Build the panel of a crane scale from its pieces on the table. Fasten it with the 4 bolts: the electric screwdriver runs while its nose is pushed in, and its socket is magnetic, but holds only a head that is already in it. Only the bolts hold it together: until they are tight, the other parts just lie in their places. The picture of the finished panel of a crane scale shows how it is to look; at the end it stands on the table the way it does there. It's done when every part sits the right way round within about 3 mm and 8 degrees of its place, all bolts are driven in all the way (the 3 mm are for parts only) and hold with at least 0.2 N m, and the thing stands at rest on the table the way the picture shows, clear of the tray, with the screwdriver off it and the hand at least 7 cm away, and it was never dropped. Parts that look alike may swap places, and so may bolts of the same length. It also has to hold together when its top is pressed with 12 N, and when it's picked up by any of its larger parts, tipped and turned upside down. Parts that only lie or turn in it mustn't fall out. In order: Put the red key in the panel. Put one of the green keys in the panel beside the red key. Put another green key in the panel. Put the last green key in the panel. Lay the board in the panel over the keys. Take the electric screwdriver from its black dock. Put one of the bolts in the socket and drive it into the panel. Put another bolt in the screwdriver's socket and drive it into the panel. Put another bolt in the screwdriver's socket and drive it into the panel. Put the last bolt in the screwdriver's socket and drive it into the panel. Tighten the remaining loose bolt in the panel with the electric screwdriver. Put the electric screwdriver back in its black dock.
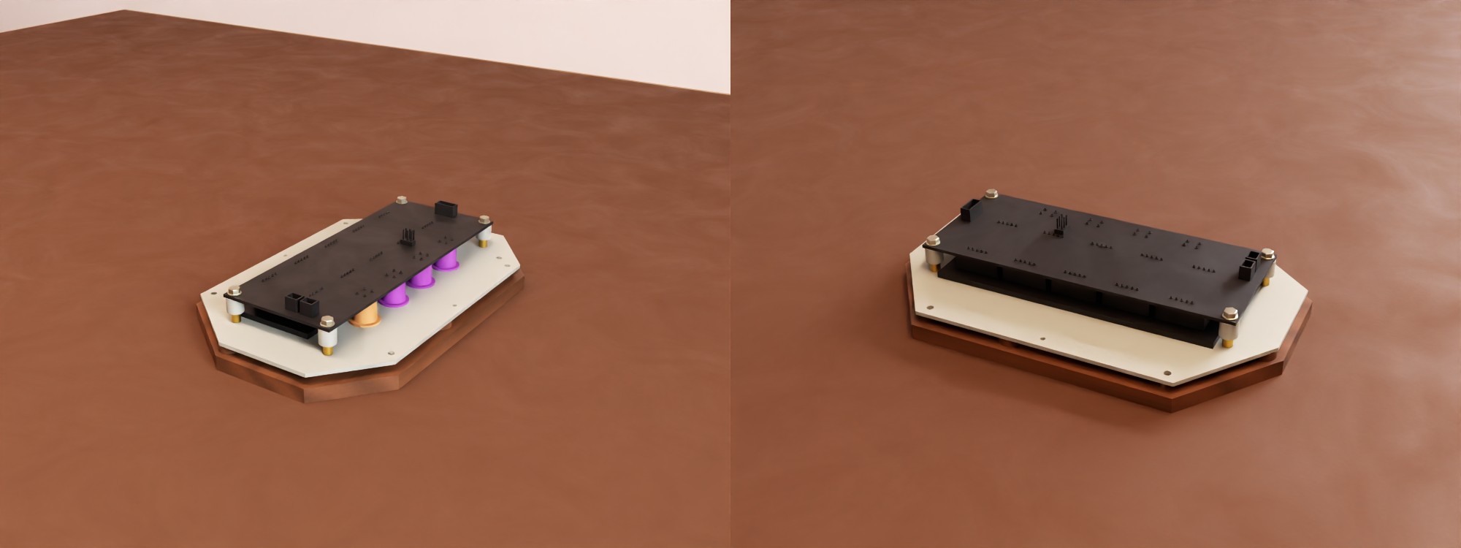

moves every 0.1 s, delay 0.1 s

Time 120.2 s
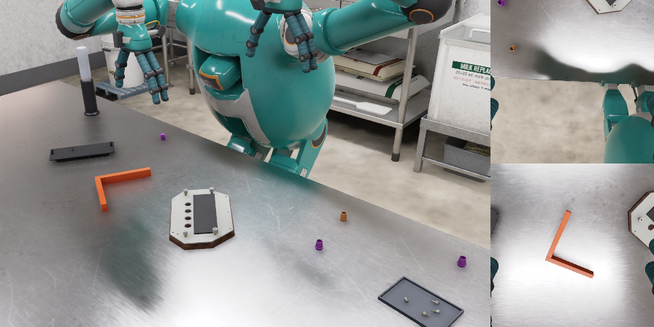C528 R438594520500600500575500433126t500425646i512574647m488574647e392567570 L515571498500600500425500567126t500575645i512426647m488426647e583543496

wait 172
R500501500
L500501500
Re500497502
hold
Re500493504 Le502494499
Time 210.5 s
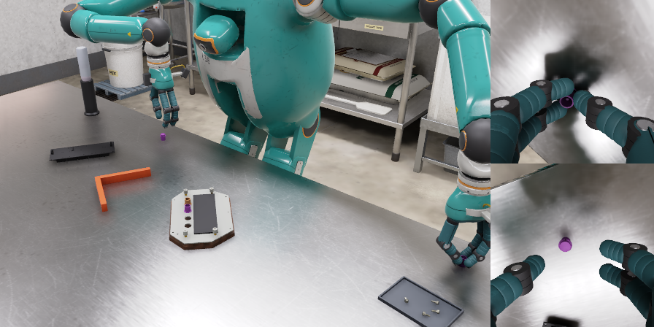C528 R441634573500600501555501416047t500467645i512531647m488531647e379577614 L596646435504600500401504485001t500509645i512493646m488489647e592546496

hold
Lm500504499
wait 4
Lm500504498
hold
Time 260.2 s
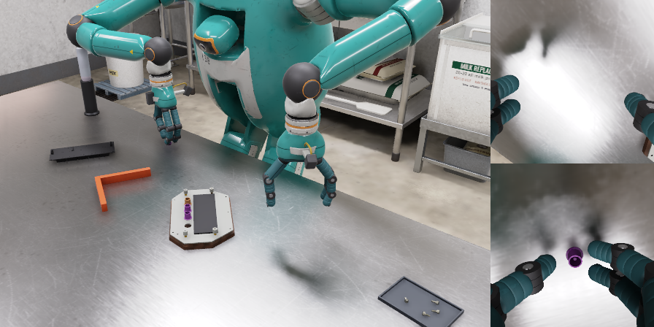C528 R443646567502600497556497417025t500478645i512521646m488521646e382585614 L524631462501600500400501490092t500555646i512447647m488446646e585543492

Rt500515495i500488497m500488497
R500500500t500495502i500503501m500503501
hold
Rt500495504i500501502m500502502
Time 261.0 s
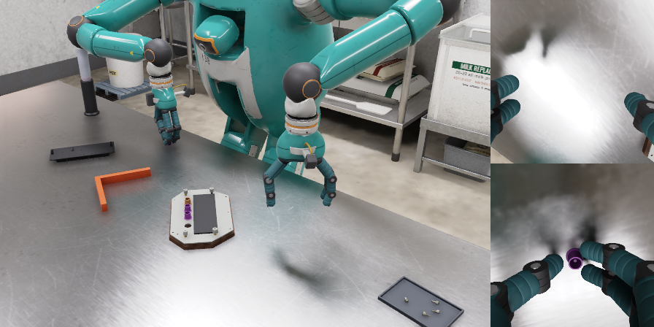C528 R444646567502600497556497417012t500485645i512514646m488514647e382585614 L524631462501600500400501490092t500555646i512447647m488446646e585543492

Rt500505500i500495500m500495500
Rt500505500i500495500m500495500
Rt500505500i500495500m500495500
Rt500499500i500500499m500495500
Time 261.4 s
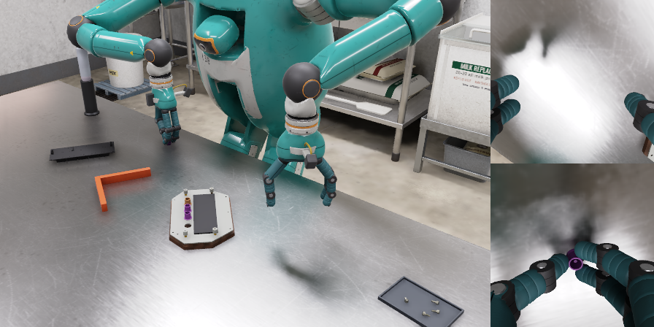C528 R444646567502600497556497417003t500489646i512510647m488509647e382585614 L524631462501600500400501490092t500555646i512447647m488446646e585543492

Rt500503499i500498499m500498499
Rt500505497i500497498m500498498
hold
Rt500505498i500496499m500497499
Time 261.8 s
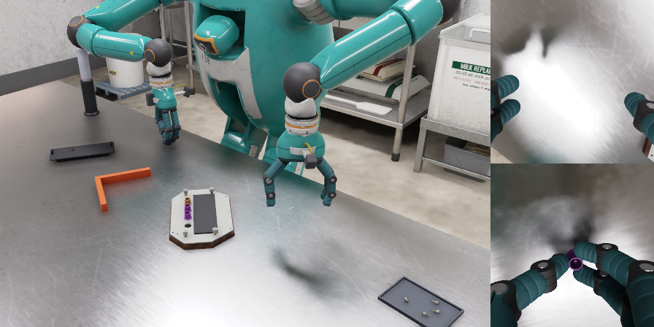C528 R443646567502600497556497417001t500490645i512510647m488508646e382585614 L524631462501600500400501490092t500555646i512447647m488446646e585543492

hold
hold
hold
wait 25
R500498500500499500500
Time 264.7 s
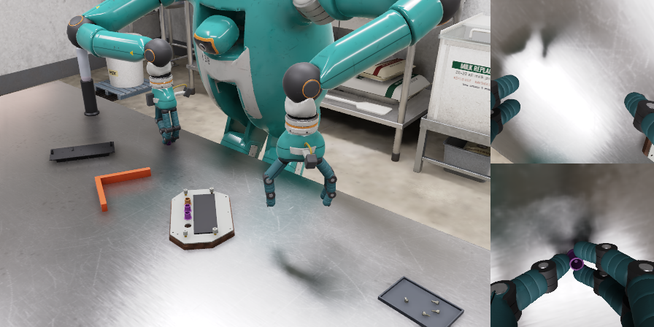C528 R443646567502600497556497417001t500490645i512509647m488508647e382585614 L524631462501600500400501490092t500555646i512447647m488446646e585543492

R500492499499495500500
R499483498499489499500
R497475495500481499500
R494472490500475499500
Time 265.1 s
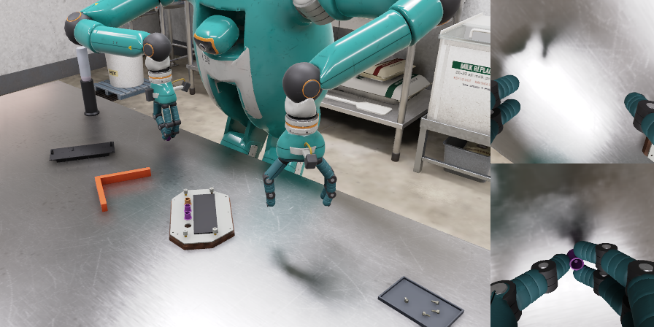C528 R443640566504600497569495428001t500490645i512509647m488508647e381580612 L524631462501600500400501490092t500555646i512447647m488446646e585543492

R490477478499471499500
R486485467498470499500
R483489461498470499500
R483491459499471499500
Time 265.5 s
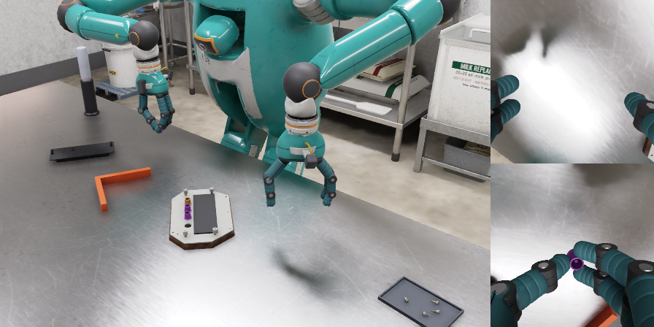C528 R437632554506600497593493464001t500490645i512509647m488508647e380571607 L524631462501600500400501490092t500555646i512447647m488446646e585543492

R481493458498472499500
R481495458498474499500
R481499459498479500500
R482503461499484500500
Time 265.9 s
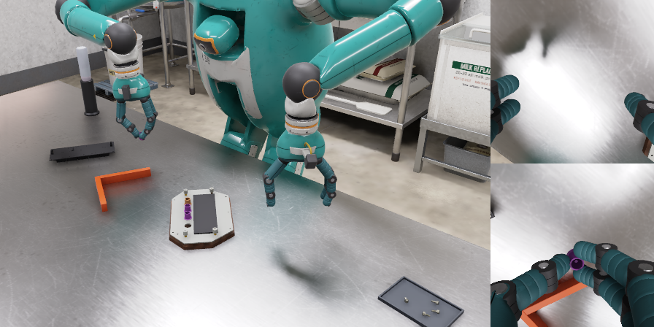C528 R429630536509600498600491500001t500490645i512509647m488508647e383567599 L524631462501600499400501490092t500555646i512447647m488446646e585543492

R483507464499490500500
R485509469499495500500e510500483
R488508478
R492505486
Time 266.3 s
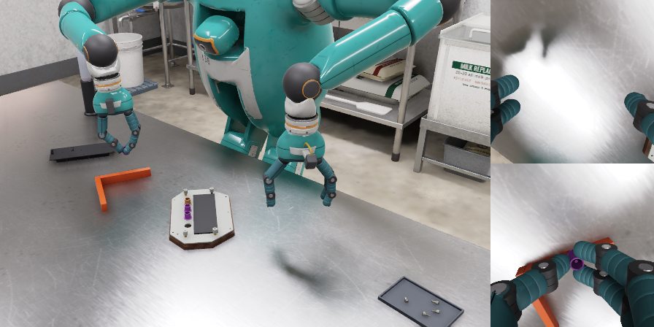C528 R422634522510600499599491510001t500490645i512509647m488508647e387567592 L524631462501600500400501490092t500555646i512447647m488446646e585543492

hold
hold
hold
R500501500
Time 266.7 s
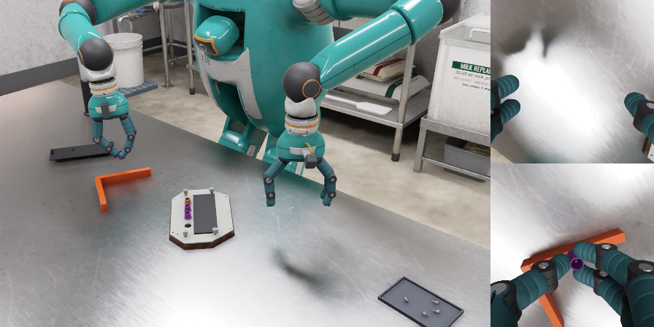C528 R422634521509600498599491510001t500490645i512509647m488508647e388567591 L524631462501600500400501490092t500555646i512447647m488446646e585543492

hold
hold
B500502500
B501506500
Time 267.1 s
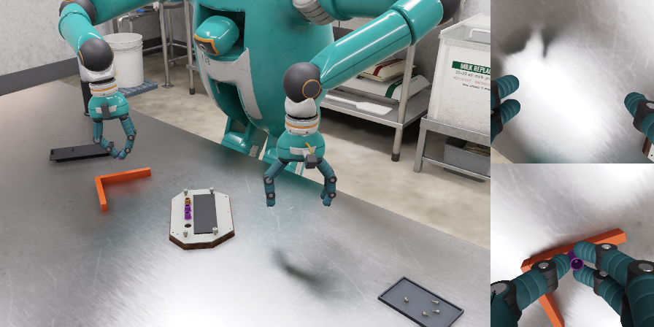C528 R422634521509600498599491510001t500490645i512509647m488508647e388567591 L524631462501600499400501490092t500555646i512447647m488446646e585543491

B502511500
B503516500
B504520500
B505523500
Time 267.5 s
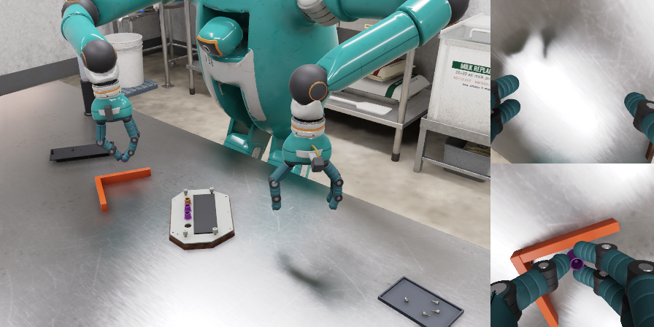C528 R426634516509600498599491510001t500490645i512509647m488508647e392568586 L528631457501600499400501490092t500555646i512447647m488446646e589543486

R500500500500499500500 B505526500
B505529500
B506532500
B506534500
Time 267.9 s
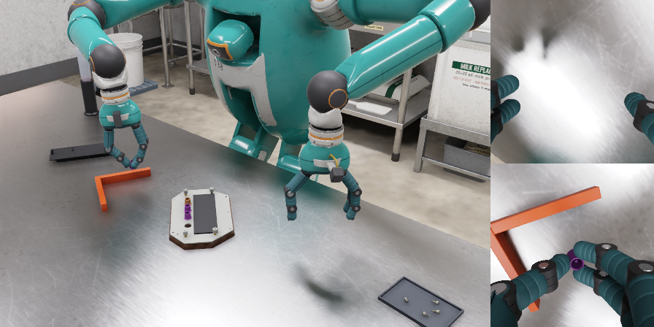C528 R433634506509600498599491511001t500490645i512509647m488508647e399568576 L535631447501600499400501490092t500555646i512447647m488446646e597543476

B506536500
B507538501
B507538501
B507538500
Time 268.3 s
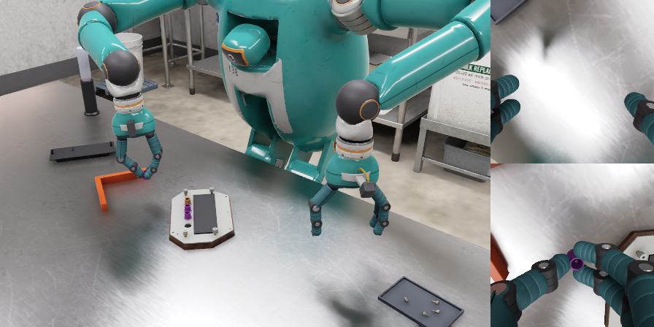C528 R444634493509600498599491511001t500490645i512509647m488508647e409567563 L546631434501600500400501490092t500555646i512447647m488446646e607543464

B507538500
R500499500 B507538500
B507537500
B507535500
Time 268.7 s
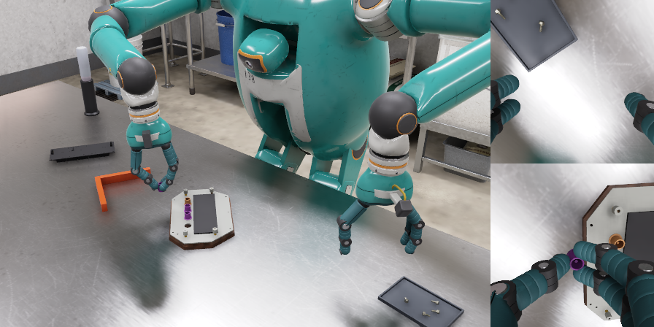C528 R454634480509600498599491511001t500490645i512509647m488508647e420567550 L556631421501600500400501490092t500555646i512447647m488446646e617543451

B506532500
B505529500
B505527500
B505524500
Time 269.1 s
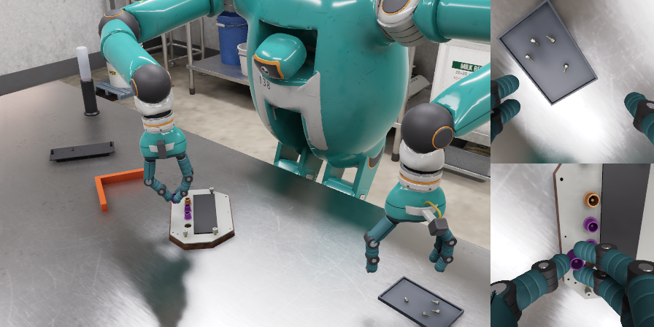C528 R463634469509600498599491511001t500490645i512509647m488508647e428567539 L565631409501600500400501490092t500555646i512447647m488446646e625543440

B504520500
B503516500
B502512500
B501507500
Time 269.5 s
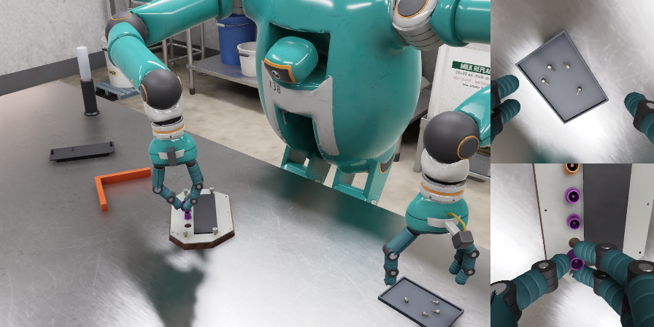C528 R467634464509600498599491511001t500490645i512509647m488508647e432567533 L568631404501600500400501490092t500555646i512447647m488446646e630543434

hold
hold
hold
hold
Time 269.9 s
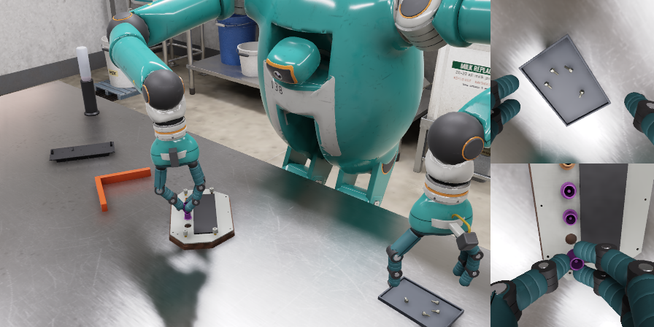C528 R467634463509600498599491511001t500490645i512509647m488508647e433567533 L569631404501600499400501490092t500555646i512447647m488446646e630543434

hold
hold
hold
hold
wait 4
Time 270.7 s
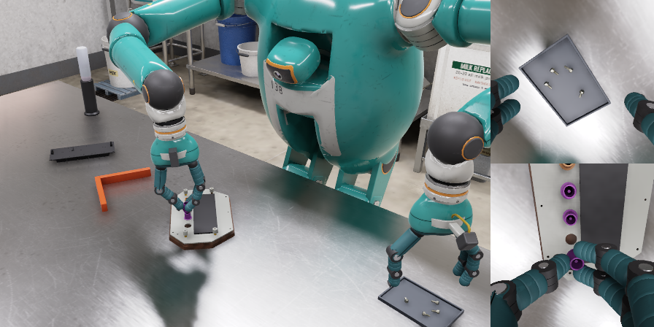C528 R467634463509600498599491511001t500490645i512509647m488508647e433567533 L569631404501600500400501490092t500555646i512447647m488446646e630543434

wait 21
R500502500
R500507500
R500513500501500499500
R500517500
R500517501501500499500
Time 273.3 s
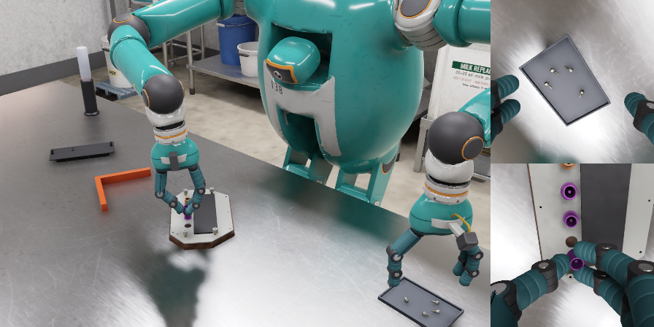C528 R467639463510599499599490511001t500490645i512509647m488508647e434570533 L569631404501600500400501490092t500555646i512447647m488446646e630543434

R499512501
R499507500
R500504500
hold
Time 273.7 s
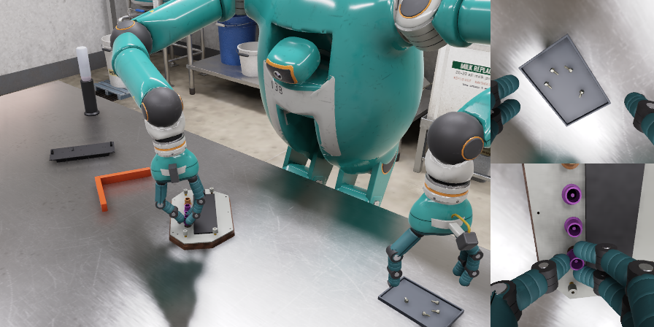C528 R467642463511599499599489511001t500490645i512509647m488508647e434572533 L569631404501600500400501490092t500555646i512447647m488446646e630543434

hold
hold
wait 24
R500501500
R500503500
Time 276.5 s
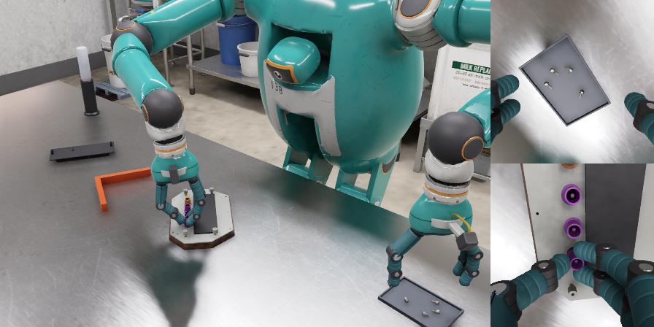C528 R467642463511599499599489511001t500490645i512509647m488508647e434572533 L569631404501600500400501490092t500555646i512447647m488446646e630543434

R500504500
R500503500
R500502500
hold
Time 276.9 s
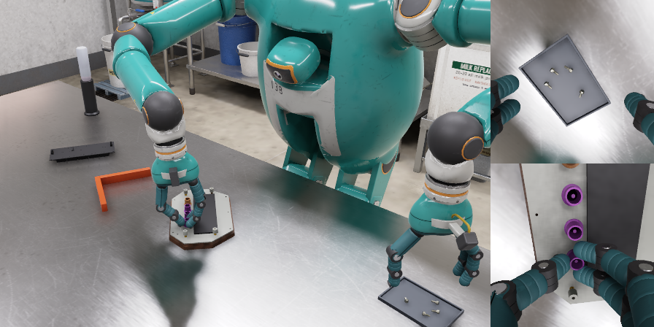C528 R467644464511599499599489511001t500490645i512509647m488508647e434573533 L569631404501600500400501490092t500555646i512447647m488446646e630543434

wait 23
Rt500502499i500498499m500499499
R500500500t500499500i500501500m500501500
Rt500498500i500502500m500502500
Rt500497500i500503500m500503500
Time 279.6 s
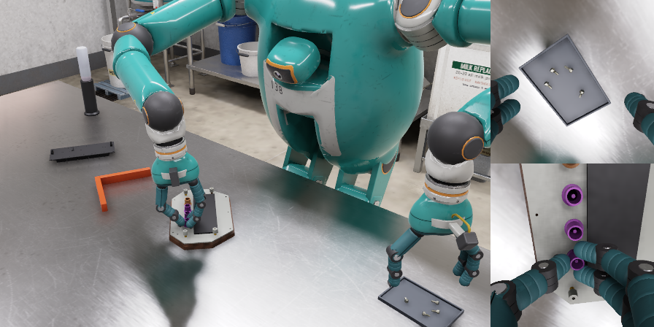C528 R467644464511599499599489511003t500490645i512511647m488509647e434573533 L569631404501600500400501490092t500555646i512447647m488446646e630543434

Rt500496500i500503500m500503500
hold
hold
Rm500501500
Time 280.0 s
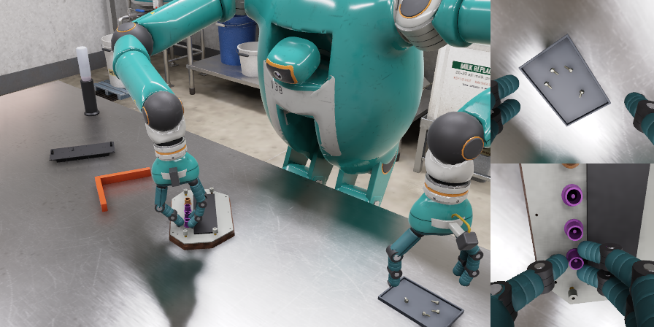C528 R467644464511599499599489511009t500486645i512514647m488512647e434573533 L569631404501600500400501490092t500555646i512447647m488446646e630543434

R500499500t500494501i500503500m500505500
R499498500t500493501
R499498500
R500499500t500499500
Rt500502500
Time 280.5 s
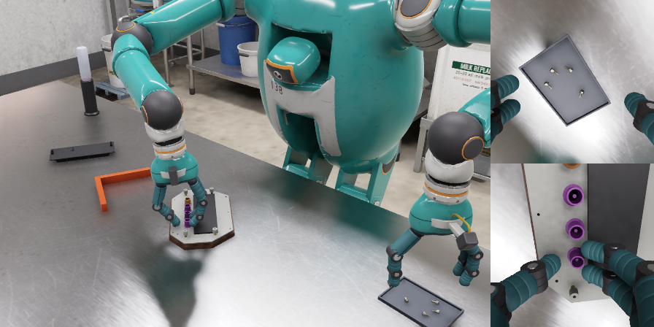C528 R467643464511599499599489511018t500481646i512516647m488517647e434573533 L569631404501600500400501490092t500555646i512447647m488446646e630543434

hold
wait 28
R500499500
R500493500501503500500
R499486501501506500500t500497500i500503500m500502500
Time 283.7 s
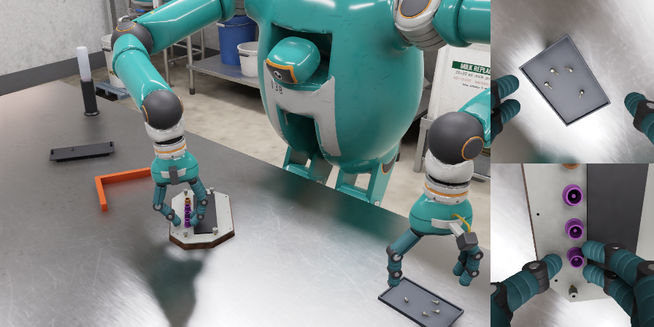C528 R467642464511599500599489509017t500482646i512516647m488517647e434572533 L569631404501600500400501490092t500555646i512447647m488446646e630543434

R493478509501511501500t500495500i500505500m500504500
R484475519502517502500t500498500i500502500m500502500
R476480528502520501500t500491500i500509500m500509500
R470489535502519501500t500498500i500502500m500503500e477489536
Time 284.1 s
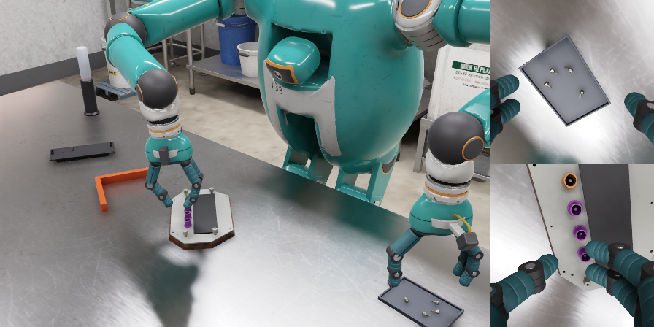C528 R459632473509600499598491483029t500476646i512523647m488522647e428567540 L569631404501600500400501490092t500555646i512447647m488446646e630543434

R468495538502518501500t500491500i500510500m500510500
R469496538502518501500t500498500i500502500m500502500
R469495539502519501500t500491499i500510499m500510499
R468495540502519501500t500498499i500502499m500502499
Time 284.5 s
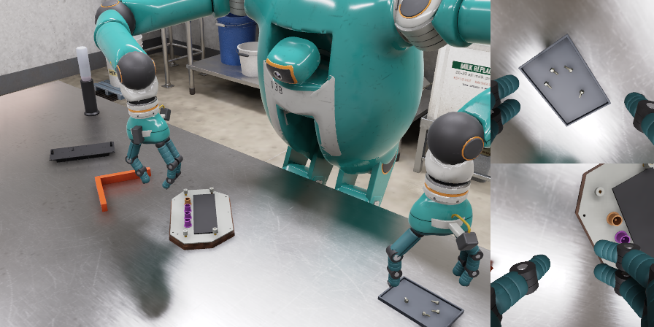C528 R447630488507600499591493460039t500471646i512528647m488528647e420564558 L569631404501600500400501490092t500555646i512447647m488446646e630543434

R467496540501518501500t500491500i500509500m500509500
R467498540501518502500t500497500i500503500m500503500
R467498539502519502500t500489500i500511500m500511500e495485542
R467497538502519501500t500484500i500517500m500517500
